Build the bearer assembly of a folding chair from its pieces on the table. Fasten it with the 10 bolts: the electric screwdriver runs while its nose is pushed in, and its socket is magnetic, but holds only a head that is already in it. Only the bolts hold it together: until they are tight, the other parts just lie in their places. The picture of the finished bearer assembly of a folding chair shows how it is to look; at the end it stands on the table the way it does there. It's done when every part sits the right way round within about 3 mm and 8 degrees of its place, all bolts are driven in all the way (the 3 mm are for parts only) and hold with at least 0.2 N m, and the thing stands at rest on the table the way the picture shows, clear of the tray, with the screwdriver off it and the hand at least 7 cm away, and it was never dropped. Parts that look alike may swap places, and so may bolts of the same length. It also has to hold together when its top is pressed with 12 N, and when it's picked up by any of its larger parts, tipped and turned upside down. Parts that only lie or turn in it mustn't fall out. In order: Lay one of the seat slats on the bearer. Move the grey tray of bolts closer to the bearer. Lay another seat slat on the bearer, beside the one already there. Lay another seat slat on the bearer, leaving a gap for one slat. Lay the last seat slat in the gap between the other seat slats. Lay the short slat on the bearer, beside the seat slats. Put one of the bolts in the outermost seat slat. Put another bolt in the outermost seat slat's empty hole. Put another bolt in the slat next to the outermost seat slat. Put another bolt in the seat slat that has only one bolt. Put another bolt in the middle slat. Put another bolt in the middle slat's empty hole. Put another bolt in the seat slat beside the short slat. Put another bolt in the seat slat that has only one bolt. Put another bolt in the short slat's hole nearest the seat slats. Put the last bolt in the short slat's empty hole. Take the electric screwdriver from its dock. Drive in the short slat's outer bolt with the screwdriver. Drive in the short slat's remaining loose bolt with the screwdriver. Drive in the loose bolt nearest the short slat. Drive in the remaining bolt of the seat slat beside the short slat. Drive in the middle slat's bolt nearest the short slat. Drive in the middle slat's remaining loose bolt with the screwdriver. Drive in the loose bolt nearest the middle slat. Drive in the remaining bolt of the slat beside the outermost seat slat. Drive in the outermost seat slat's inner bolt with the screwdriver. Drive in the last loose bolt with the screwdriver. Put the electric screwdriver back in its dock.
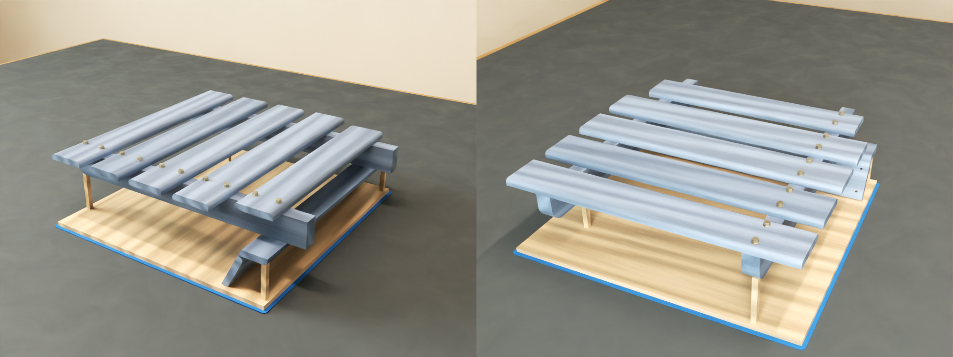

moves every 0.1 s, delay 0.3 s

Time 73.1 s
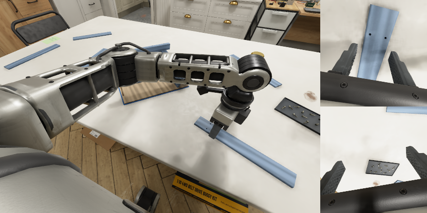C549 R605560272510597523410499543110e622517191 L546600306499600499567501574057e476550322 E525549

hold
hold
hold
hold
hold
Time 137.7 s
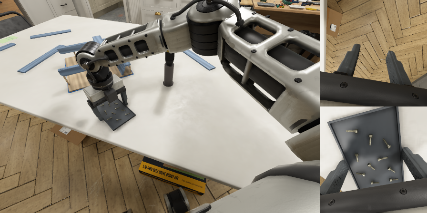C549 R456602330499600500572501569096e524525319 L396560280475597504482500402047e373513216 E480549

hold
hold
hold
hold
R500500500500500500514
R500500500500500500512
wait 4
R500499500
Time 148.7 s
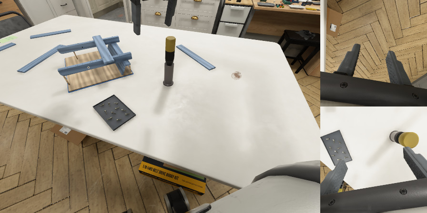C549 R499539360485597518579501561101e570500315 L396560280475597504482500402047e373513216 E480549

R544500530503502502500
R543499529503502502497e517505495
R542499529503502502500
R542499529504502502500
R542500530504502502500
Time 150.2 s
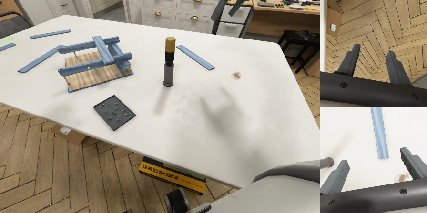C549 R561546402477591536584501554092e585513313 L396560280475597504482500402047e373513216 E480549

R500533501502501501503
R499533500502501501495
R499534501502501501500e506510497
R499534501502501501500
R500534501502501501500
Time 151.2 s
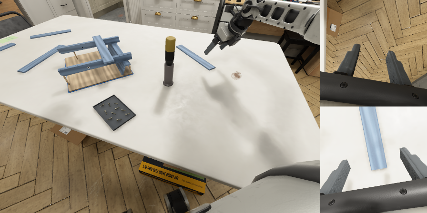C549 R564584405475587543587500550090e592529311 L396560280475597504482500402047e373513216 E480549

hold
hold
hold
hold
hold
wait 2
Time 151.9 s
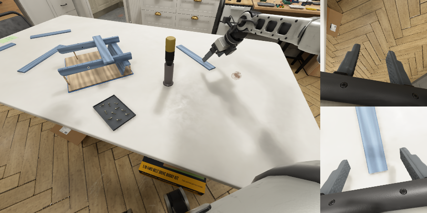C549 R564590405475586544587500549090e592531311 L396560280475597504482500402047e373513216 E480549

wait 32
R500503500500500500486
R500508499
R500514498500500500475
R500521498
R500523499
R500519499500499500500
R500511499
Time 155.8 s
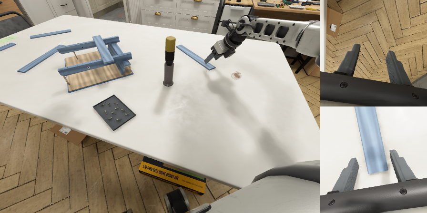C549 R564594404475586544587500549057e592532311 L396560280475597504482500402047e373513216 E480549

hold
R500501500
R500501500500500500475
hold
hold
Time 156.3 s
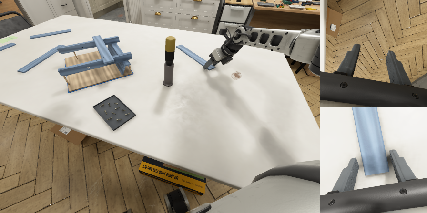C549 R564601404474586544586500550057e592535311 L396560280475597504482500402047e373513216 E480549

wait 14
R500500499
R500500490
R500499479
R500499468
R500498461
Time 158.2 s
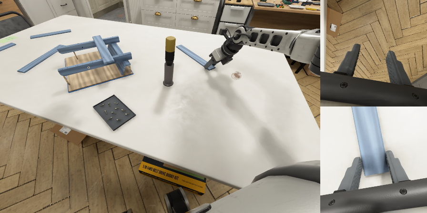C549 R564601404474586544587500550043e592535311 L396560280475597504482500402047e373513216 E480549

R500498458
R500499457
R500500457
R500500457
R501500458
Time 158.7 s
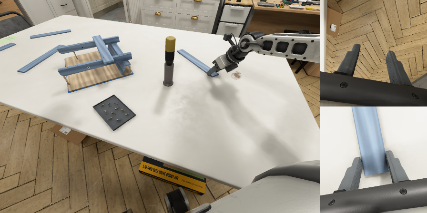C549 R563600387475586544587500550043e606532300 L396560280475597504482500402047e373513216 E480549

R501500459
R501501465
R500502473
R499502485
R499501495499500500523
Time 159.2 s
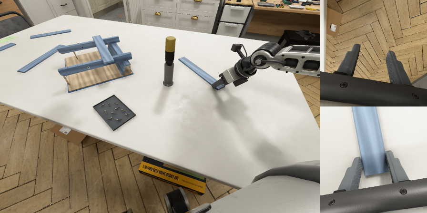C549 R564600364474586544587500550043e617532283 L396560280475597504482500402047e373513216 E480549

hold
R501501501500500500500
hold
hold
hold
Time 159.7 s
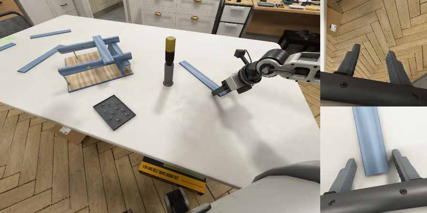C549 R563601357474586544587500550066e619532278 L396560280475597504482500402047e373513216 E480549

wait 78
R500494501
R498485503
R492479513498500499500
R484479526496500498500
R479483536494500497500e476492543
R477486540494500496500
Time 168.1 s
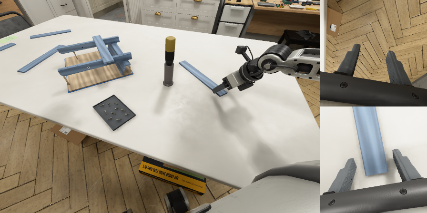C549 R562595359475587543587500550066e619531280 L396560280475597504482500402047e373513216 E480549

R477488540494500496500e466489545
R477490539494500496500 Le501502499
R476489539495500497500e458491538
R476490538495500497500
R477486539496501496500
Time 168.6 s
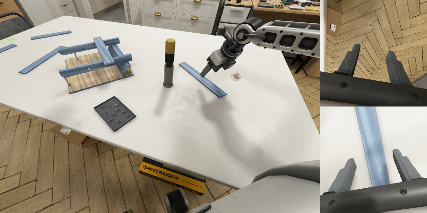C549 R551589379480592533587501550066e602530303 L396562280475597504482500402047e373514216 E480549

R478491536495501496500
R483498529496500497500
R491507517
R498509507
R501505503500501500500
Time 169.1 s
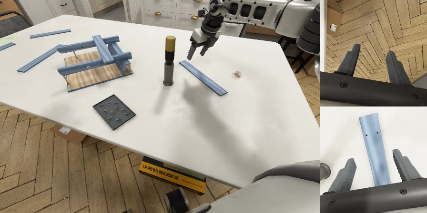C549 R539583398486596524587501550066e576525319 L396559280475597504482500402047e373513216 E480549

R501501501
hold
hold
hold
hold
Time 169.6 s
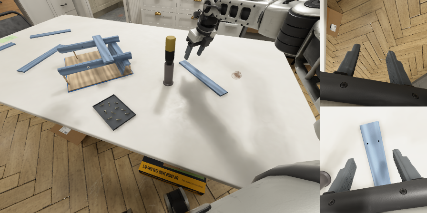C549 R538585400486596523587501550066e572527321 L396560280475597504482500402047e373513216 E480549

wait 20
R500501500500500500495
R500509500
R500518499500500500495
R501528498
R502532498
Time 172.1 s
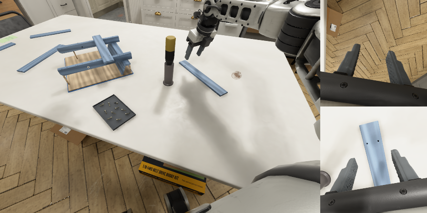C549 R539586400486596523587500549061e573527321 L396559280475597504482500402047e373513216 E480549

R502528499
R500518500
R500508500
R500503500
hold
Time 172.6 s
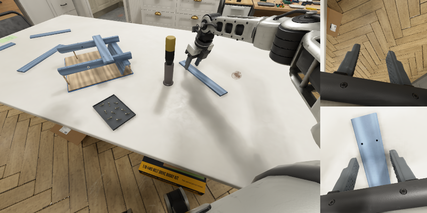C549 R539599399486596523587500549056e572533321 L396559280475597504482500402047e373513216 E480549

R500500499500500500474
hold
R500500500
hold
hold
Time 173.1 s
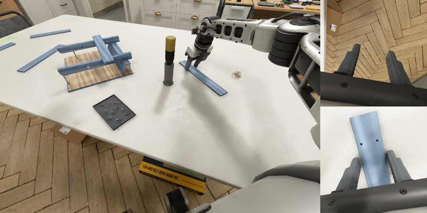C549 R539601399486596523587500549043e572534321 L396559280475597504482500402047e373513216 E480549

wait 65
R500496500500501500500
R500488500500505500500
R500477500500510500500
R501467500500515500500
R501461500499517500500
R502459500499518500500
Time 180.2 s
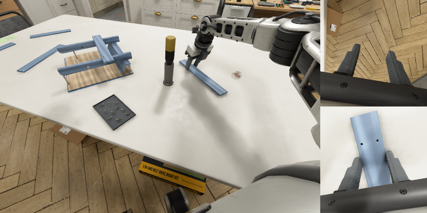C549 R539597399487596524589501545043e573531320 L396559280475597504482500402047e373513216 E480549

R502459500500518499500
R501458500500519499500
R500457500500519500500
R500457500500518500500e489477500
R501457501500518500500
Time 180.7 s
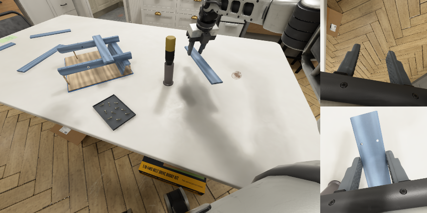C549 R540579399495596526598501518043e574522320 L396559280475597504482500402047e373513216 E480549

R500457500500518500500
R500458500500519500500
R501457500500519500500
R501458499500518500500
R502460497499518500500
